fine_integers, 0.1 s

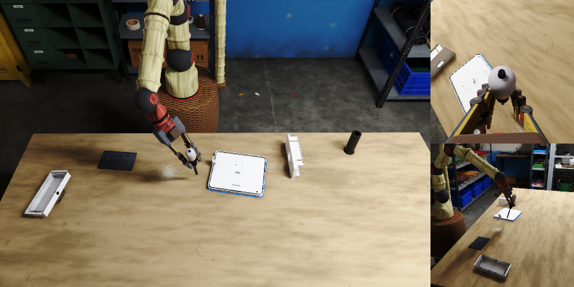R 620 86 952, 19 50 -85, 70 -67 -24, 29. Base. Camera 1373 171 1893, -66 0 -75, 0 100 0
61973,8627,95165,-24963,-9762,-5185,2880,0,0,0

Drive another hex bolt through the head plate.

61233,13947,95905,-23592,-12628,-7064,6,-1,3,0
